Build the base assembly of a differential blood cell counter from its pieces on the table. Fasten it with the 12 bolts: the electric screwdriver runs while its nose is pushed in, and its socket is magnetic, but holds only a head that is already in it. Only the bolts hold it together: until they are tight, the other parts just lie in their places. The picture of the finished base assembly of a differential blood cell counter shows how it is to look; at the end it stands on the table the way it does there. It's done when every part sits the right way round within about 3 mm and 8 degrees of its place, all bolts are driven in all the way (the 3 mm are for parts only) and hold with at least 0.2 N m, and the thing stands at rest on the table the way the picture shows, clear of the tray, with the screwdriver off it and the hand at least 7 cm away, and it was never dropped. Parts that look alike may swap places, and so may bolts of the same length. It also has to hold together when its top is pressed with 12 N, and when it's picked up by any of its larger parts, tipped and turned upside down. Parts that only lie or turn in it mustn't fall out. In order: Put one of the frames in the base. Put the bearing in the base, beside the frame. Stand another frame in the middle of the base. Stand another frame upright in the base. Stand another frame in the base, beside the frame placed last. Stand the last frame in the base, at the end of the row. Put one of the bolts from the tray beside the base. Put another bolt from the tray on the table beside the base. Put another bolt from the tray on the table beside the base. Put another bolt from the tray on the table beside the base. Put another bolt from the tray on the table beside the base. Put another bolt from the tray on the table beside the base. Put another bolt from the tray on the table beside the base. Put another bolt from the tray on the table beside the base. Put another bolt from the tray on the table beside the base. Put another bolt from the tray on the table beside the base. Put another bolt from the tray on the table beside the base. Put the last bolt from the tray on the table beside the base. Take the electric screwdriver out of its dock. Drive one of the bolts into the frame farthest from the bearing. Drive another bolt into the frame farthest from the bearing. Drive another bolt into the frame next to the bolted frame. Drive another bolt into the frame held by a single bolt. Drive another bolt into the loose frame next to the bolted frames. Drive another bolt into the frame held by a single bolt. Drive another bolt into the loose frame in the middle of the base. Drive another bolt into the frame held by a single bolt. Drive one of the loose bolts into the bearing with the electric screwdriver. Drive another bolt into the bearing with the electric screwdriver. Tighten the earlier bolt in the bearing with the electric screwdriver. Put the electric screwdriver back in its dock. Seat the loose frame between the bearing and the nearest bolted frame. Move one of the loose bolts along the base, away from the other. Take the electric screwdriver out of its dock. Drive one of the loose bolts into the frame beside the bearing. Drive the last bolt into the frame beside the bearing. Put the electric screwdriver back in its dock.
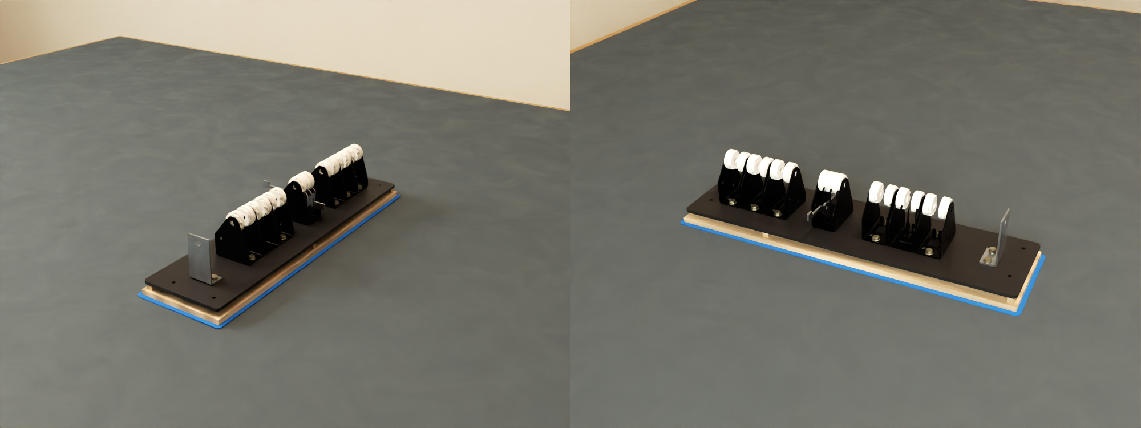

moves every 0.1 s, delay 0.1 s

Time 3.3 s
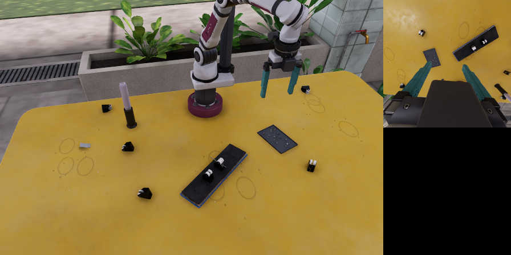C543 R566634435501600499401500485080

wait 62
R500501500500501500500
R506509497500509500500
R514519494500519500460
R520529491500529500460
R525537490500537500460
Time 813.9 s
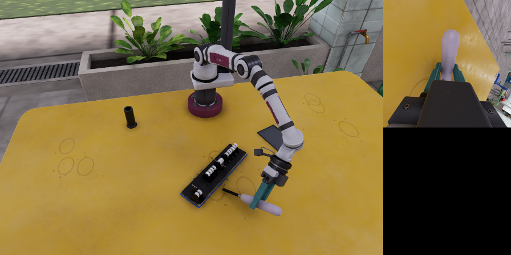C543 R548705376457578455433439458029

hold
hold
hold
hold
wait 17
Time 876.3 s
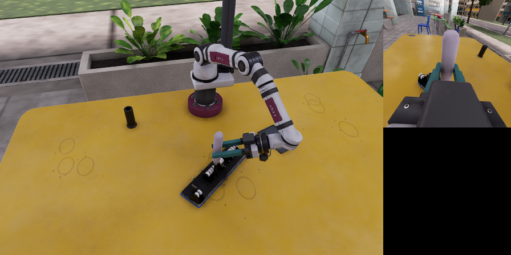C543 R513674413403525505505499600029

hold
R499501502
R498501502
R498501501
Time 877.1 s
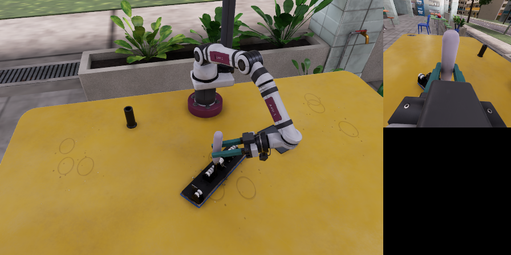C543 R512674413404526505505500600029

hold
hold
hold
hold
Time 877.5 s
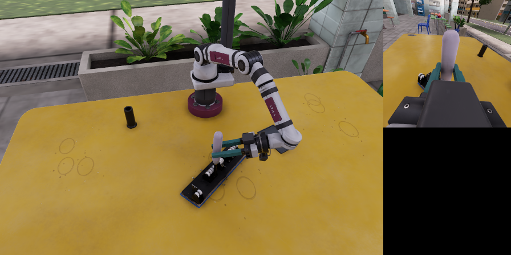C543 R512674413404526505505500600029

hold
hold
hold
hold
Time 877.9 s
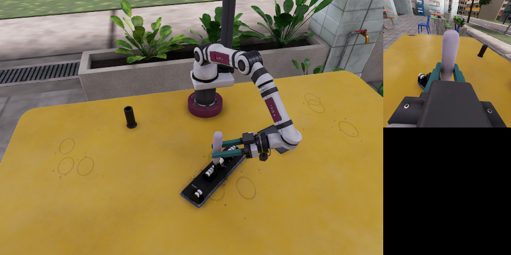C543 R512674413404526505505500600029

R500500501
R501499502
R500500502
R499501501
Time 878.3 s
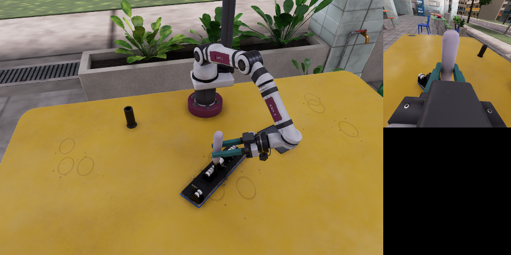C543 R513674414403525505505500600029

R498501500
R498501499
R498500498
R499500498
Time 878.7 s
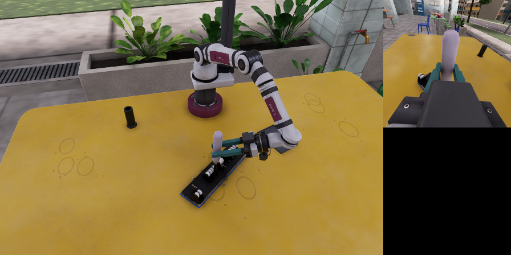C543 R512674414404526505505499600029

R500500498
hold
R501501500
R502501501
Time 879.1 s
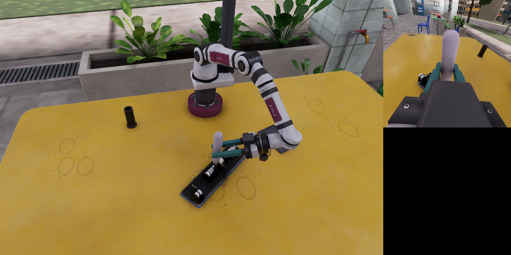C543 R512674413404526505505499600029

hold
R501501502
R500501503
R499501502
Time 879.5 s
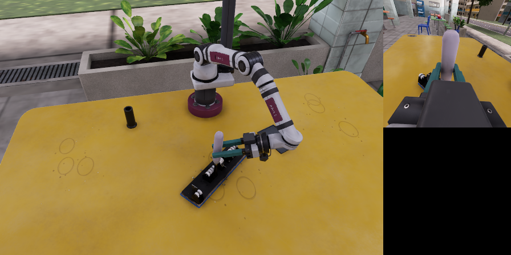C543 R513674414403525505505500600029

R498500501
R498499500
R499500499
R500501498
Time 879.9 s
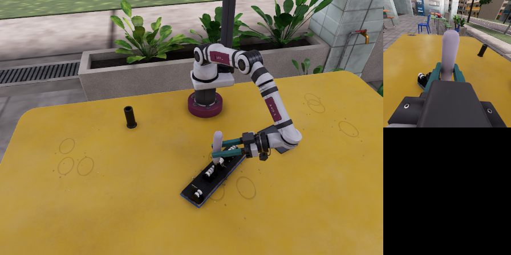C543 R512675414404526505505500600029

hold
R499499500
hold
hold
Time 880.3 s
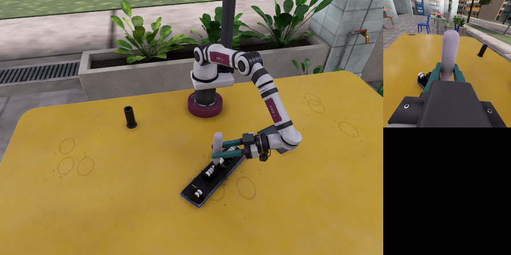C543 R512675413404526505505499600029

hold
hold
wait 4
R500501500
R500502500
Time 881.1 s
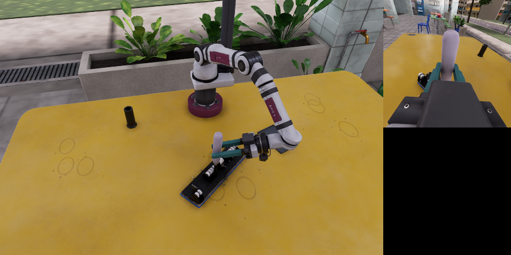C543 R512675413404526505505499600029

R500502500
R500503501
R500503501
R500503500
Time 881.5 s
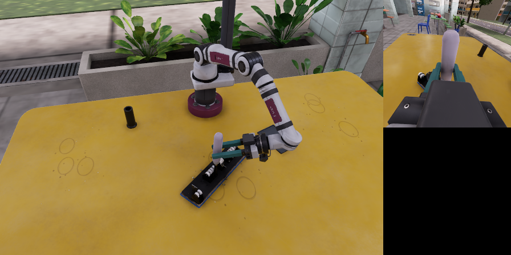C543 R513676413403526505505500600029

R499503500
hold
R498503501
hold
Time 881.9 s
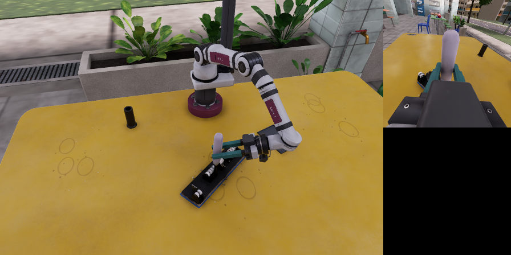C543 R513676413403526505505499600029

hold
hold
R499502500
hold
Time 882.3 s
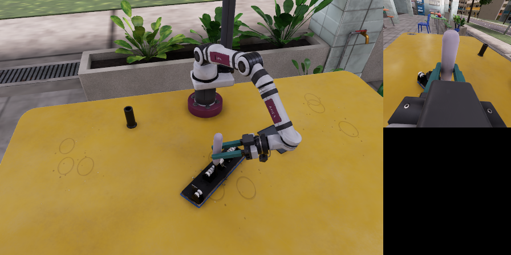C543 R513676413404526505505499600029

hold
hold
R499502500
R499503500
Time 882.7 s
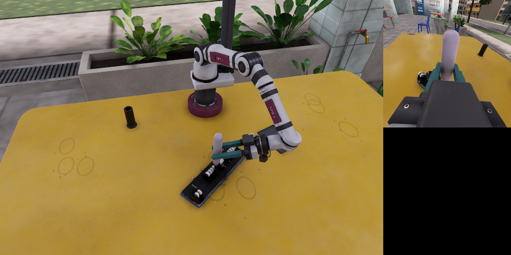C543 R513676413404526505505499600029

hold
R498502500
hold
hold
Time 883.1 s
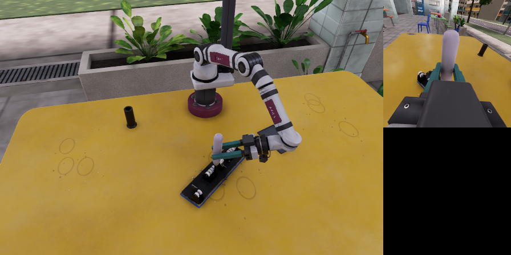C543 R513676413404526505505499600029

hold
R499502501
hold
hold
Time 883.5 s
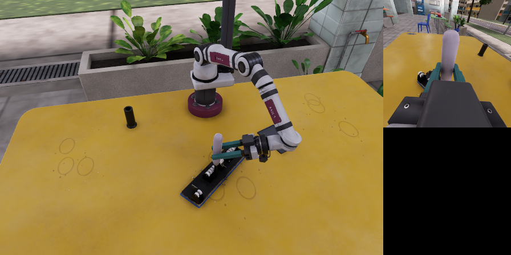C543 R513677413404526505505499600029

hold
R499502500
hold
R499503500
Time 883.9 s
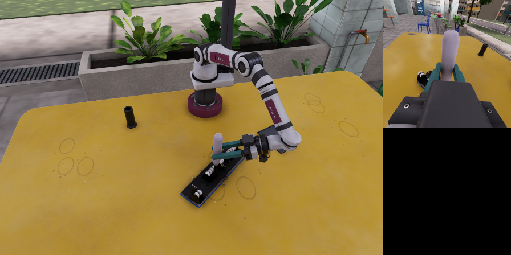C543 R513677413404526505505499600029

hold
hold
hold
hold
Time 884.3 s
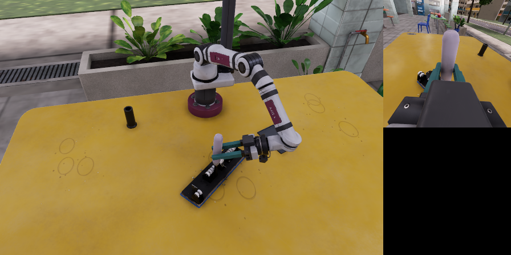C543 R513677413404526505505499600029

hold
hold
hold
R499502501
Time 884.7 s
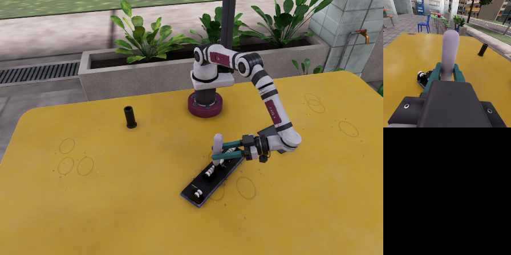C543 R513677413404526505505499600029

hold
hold
hold
hold
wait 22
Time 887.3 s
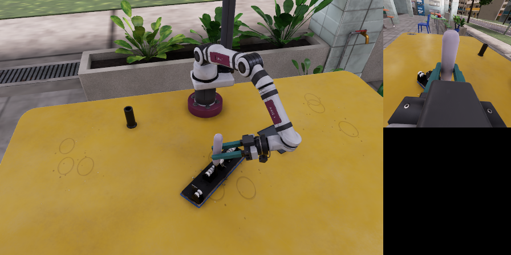C543 R513677413404526505505499600029

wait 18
R499499500
R500490499
R501479499
R503466498
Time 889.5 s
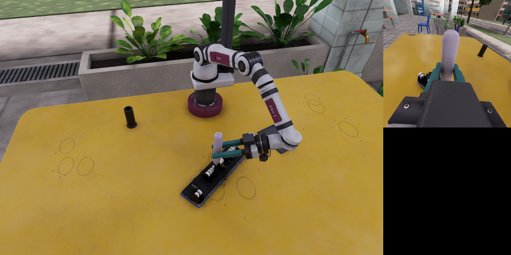C543 R513674413403526505505499600029

R501462499499500499500
R491469505497502495500
R480481511496504490500
R470496516494505484500
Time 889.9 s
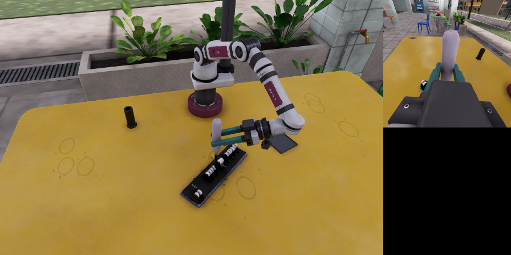C543 R509660415406534506507503600029

R464507520492507480500
R464512524491509478500
R465514526491510477500
R466519527491511476500
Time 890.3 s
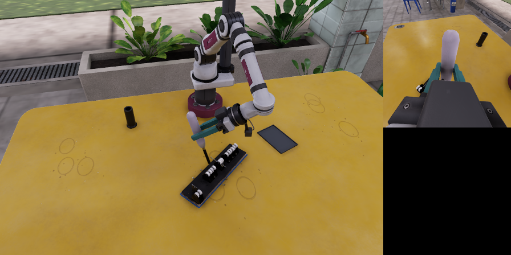C543 R495664423420559509519510598029

R467524528491511475500
R470527527491512476500
R473529526491513476500
R477531526492513476500
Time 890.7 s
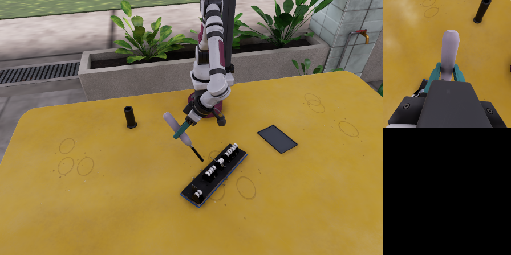C543 R480678437454588510543512589029

R481532526492512477500
R485533525493512478500
R489534522494511480500
R495535515496508486500
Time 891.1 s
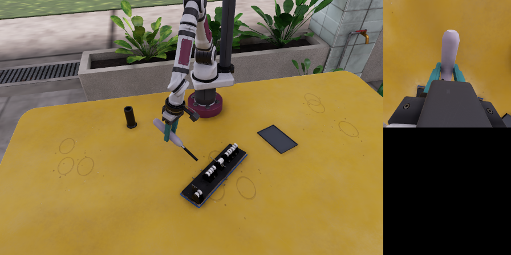C543 R474692446484599506560505580029

R500533508498505492500
R503525502499503496500
R503515499
R502506499
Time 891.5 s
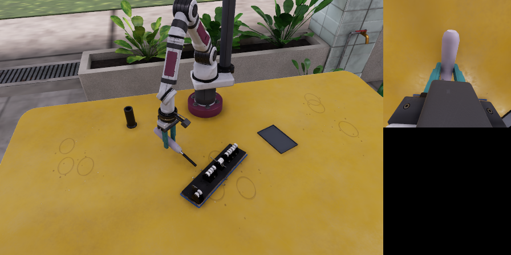C543 R474705449496600504566500575029

hold
hold
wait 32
R500500500
R503502500
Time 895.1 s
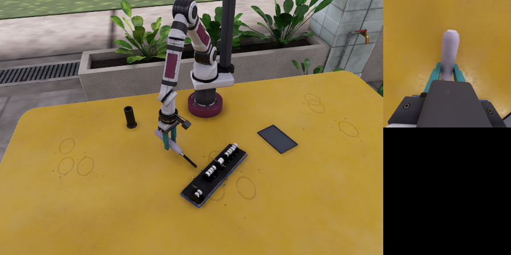C543 R474706449496600504566500576029

R507504499
R508504499
R506503499
R504501498500500499500
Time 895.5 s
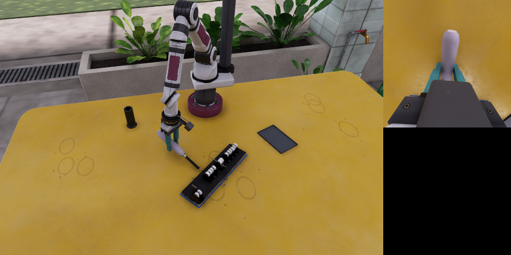C543 R477708448496600504565500576029

hold
R502499499
R502499499
R502500498
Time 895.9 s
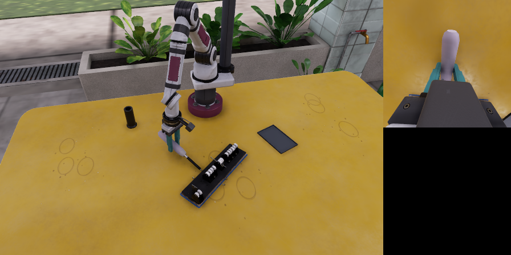C543 R478708448497600504565499576029

hold
R501500499
R501500499
R501500499
